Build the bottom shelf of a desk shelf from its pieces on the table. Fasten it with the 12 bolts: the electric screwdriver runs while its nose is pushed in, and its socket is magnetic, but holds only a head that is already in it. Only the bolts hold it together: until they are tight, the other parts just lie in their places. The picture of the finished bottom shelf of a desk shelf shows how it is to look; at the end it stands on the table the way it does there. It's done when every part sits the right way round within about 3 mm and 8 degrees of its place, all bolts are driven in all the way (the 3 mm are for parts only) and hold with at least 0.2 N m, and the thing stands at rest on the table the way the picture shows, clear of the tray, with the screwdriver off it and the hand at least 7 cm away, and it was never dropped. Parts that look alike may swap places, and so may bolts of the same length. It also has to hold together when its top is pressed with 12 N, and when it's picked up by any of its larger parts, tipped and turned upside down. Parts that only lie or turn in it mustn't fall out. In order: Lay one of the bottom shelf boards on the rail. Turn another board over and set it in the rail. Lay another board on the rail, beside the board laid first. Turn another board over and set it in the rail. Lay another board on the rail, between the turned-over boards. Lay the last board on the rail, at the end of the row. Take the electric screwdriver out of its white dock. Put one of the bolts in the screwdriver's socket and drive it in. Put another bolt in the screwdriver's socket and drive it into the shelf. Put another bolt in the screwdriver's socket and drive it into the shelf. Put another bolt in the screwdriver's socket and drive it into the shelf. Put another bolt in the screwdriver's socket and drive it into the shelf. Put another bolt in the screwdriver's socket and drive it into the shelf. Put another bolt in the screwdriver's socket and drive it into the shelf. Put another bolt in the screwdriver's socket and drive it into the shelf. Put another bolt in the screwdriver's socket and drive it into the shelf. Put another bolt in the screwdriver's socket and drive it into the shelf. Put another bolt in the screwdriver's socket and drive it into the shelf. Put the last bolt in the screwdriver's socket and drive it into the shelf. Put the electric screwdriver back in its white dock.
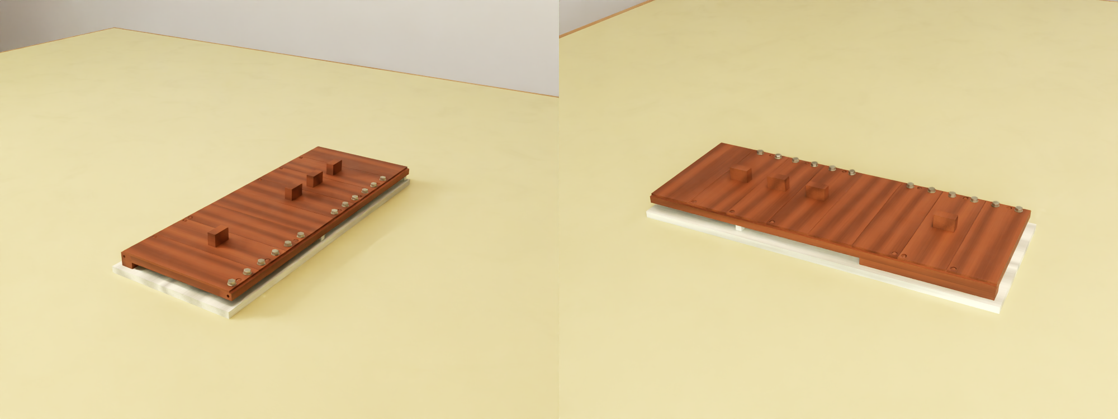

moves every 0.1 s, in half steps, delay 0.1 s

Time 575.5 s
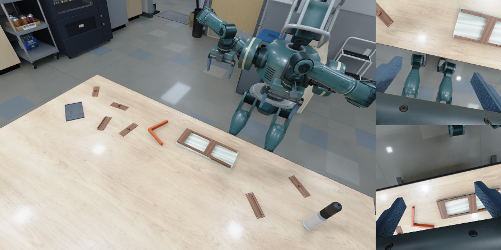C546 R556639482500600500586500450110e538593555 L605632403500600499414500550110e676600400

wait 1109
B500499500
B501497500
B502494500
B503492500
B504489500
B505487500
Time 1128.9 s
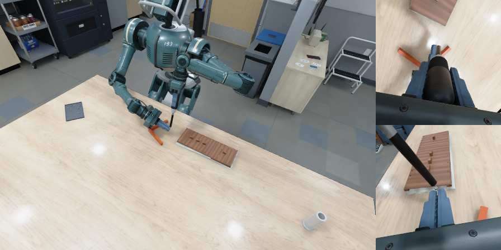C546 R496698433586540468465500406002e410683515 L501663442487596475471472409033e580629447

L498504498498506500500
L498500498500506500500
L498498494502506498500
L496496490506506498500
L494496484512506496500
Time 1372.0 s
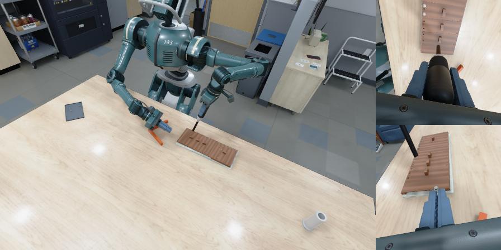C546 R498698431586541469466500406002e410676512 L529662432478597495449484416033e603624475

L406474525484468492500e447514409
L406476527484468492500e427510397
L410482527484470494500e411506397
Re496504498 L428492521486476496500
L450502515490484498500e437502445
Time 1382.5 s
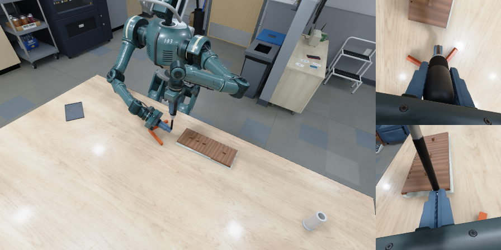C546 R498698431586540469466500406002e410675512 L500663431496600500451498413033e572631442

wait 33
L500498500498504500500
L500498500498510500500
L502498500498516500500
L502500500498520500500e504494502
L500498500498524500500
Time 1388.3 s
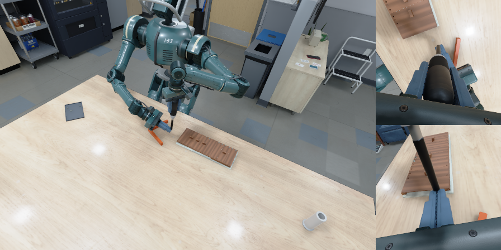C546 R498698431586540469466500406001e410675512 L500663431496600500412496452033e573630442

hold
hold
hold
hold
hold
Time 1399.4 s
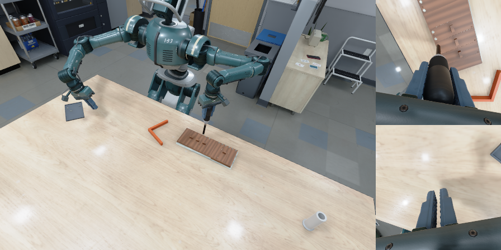C546 R385696465537593499416535542007e363641541 L543672435500600499411500455033e604620478

R406516529524538520500
R404518527522538520500
R404520529520538520500
R406520529518538520500
R420524523514532518500
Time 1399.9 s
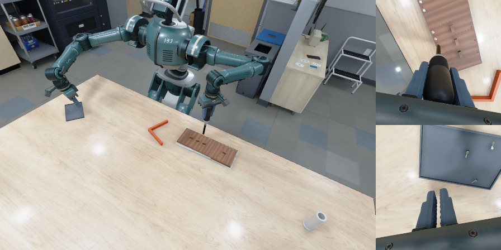C546 R362700472522597506431511571007e362638542 L543672435500600499411500455033e604620478

R442528517510524516500
R466530510506514510500
R486528502502506504500
R496520500
hold
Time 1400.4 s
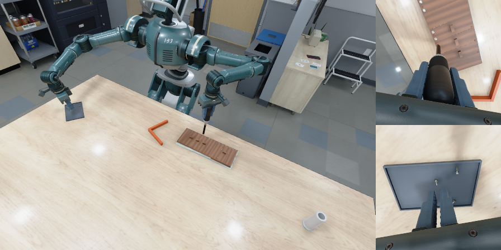C546 R350708476515598510443500582007e363640541 L543672434500600499411500455033e604620478

hold
hold
hold
hold
hold
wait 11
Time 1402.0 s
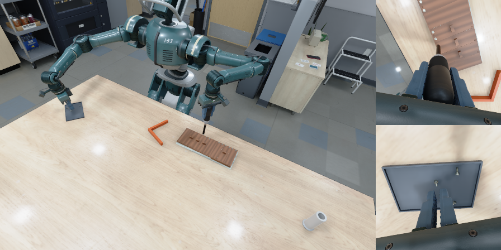C546 R350708476514598510443500582007e362640541 L543672435500600499411500455033e604620478

hold
hold
hold
hold
hold
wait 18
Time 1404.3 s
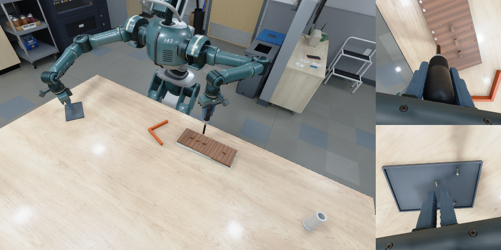C546 R350708476514598510443500582007e362640541 L543672435500600499411500455033e604620478

hold
hold
hold
hold
hold
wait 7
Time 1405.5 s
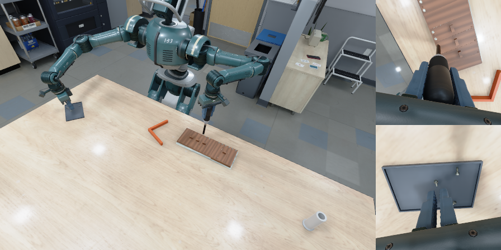C546 R350708476514598510443500582007e362640541 L543672435500600499411500455033e604620478

hold
hold
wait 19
R500502500
R502508498500502500500 L500502500
R502514498500504500500 L500506500
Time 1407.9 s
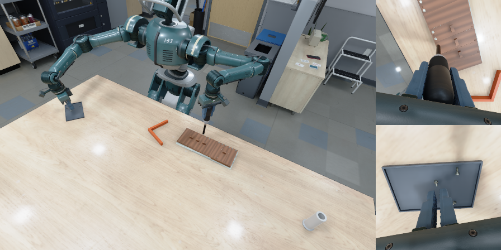C546 R350708476514598510443500582007e363640541 L543672435500600499411500455033e604620478

R500518500500506500500 L502506500
R498518500500506500500 L502506500
R500514500 L500504500
R502508500 L498502500
R500506500 L498500498
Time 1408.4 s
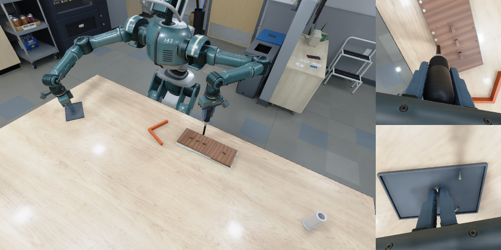C546 R351712475515598509446500584007e363642541 L543674434500600499411500455033e604620478

R500504500500500500493 L500500498
L502498500
L502498502
L502498504
L500500504
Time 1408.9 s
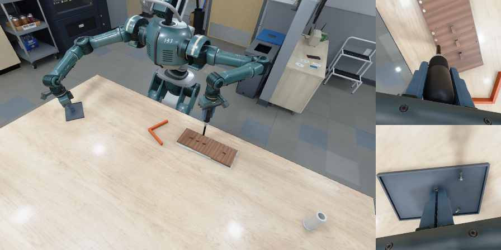C546 R351713475515598509446500584001e363642540 L543674434500600499411500455033e604620478

L498498502
L496498498
hold
L498498496
L500500498
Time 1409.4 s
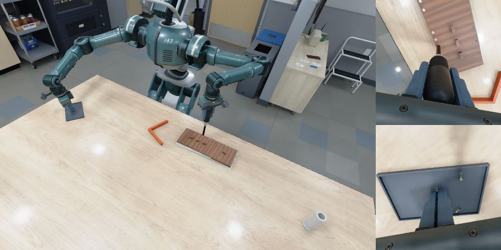C546 R351713475515598509446500584002e363642541 L543674434500600499411500455033e604620477

hold
hold
L500498502
hold
hold
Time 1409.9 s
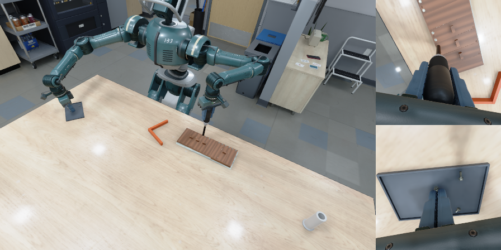C546 R351713475515598509446500584002e363642541 L543675435500600499411500455033e604620478

hold
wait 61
R500498502 L500500500
R500490502
R504478498500498498500 L500500500
R518470494498492496500 L500502500
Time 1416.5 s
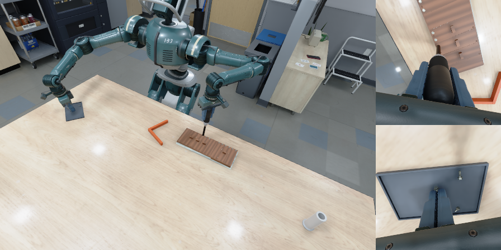C546 R351711475515598509446500584002e363641541 L543675434500600499411500455033e604620478

R540468488494484492500 L500504500
R568472481488472484500 L502506500
R588478475484462480500e498496504 L502508500
R598480471480460480500 L500508500
R600478471478460480500 L500508500
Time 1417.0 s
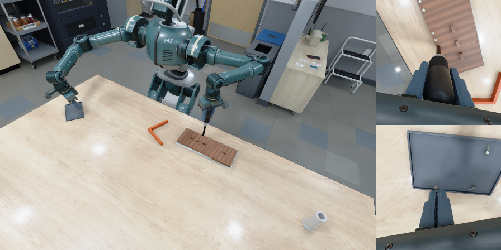C546 R367704471525597504428515568002e362640542 L543675434500600499411499455033e604620478

R600480473478460480500 L500508500
R600482473476460480500 L500510502
R596484473474460480500
R594486473474462482500
R596490471472462484500 L500508500
